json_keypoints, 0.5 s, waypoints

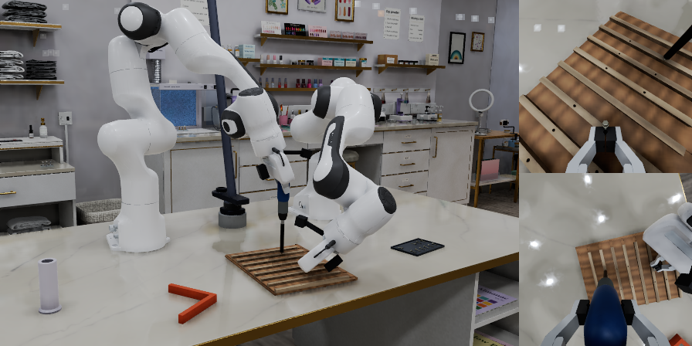R 391 -64 213, 10 33 -94, 94 -34 -2, 35. L 540 -94 39, -63 -35 -70, -49 87 1, 2. Camera 1574 -922 509, -82 54 -17, 55 84 1
{"right": {"points": [379.0, -104.1, 325.8, 365.5, -55.1, 213.7, 416.9, -73.4, 212.8]}, "left": {"points": [615.6, -52.1, 122.2, 535.1, -84.7, 38.7, 545.9, -103.7, 38.6]}}

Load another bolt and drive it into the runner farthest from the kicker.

{"right": {"points": [377.9, -105.2, 323.9, 380.9, -62.0, 211.5, 400.2, -68.7, 211.3]}, "left": {"points": [615.6, -52.1, 118.3, 534.7, -84.0, 34.7, 546.2, -104.2, 34.6]}}
